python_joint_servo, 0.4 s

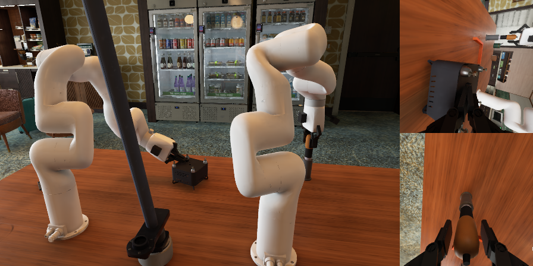R joints 32 16 -54 113 15 59 -134, 542 -488 179, 0 0 -100, -97 -26 0, 50. L joints -11 18 26 135 82 54 -57, 449 52 99, -4 -88 -46, -2 -46 89, 4. Camera -569 -264 582, 92 20 -33, 21 -98 -2
right.servo_j([0.562, 0.287, -0.950, 1.965, 0.268, 1.027, -2.343])
right.gripper.move(0.050)
left.servo_j([-0.185, 0.318, 0.446, 2.357, 1.423, 0.935, -0.989])
left.gripper.move(0.004)

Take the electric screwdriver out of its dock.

right.servo_j([0.560, 0.288, -0.948, 1.965, 0.269, 1.026, -2.344])
right.gripper.move(0.010)
left.servo_j([-0.181, 0.326, 0.446, 2.357, 1.426, 0.925, -0.993])
left.gripper.move(0.006)
